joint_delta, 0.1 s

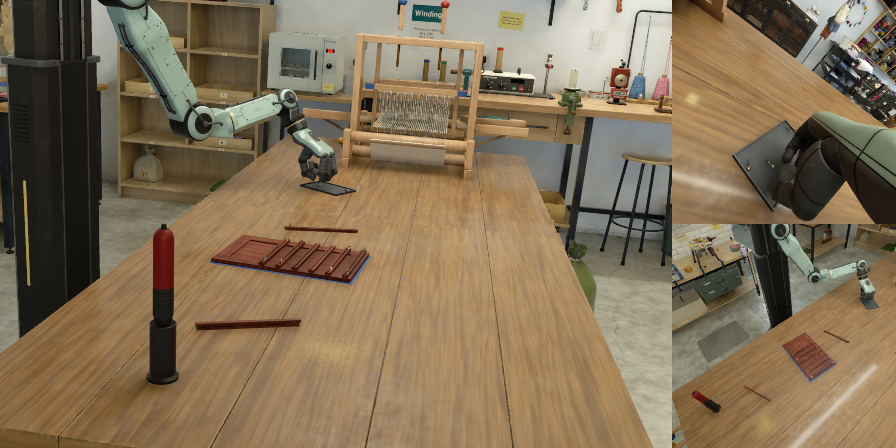R joints -64 27 75 -33 -89 66, 444 507 20, -3 0 -100, 99 -10 -3, 1, tips 22 42 129, 24 71 131, 8 52 90, -13 48 80. Torso joints 610. Base. Camera 1140 -1741 566, -26 93 -28, 96 29 7

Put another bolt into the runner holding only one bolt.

R501501493502510498501t500500500i500500500m500500499r500500500 B500500500
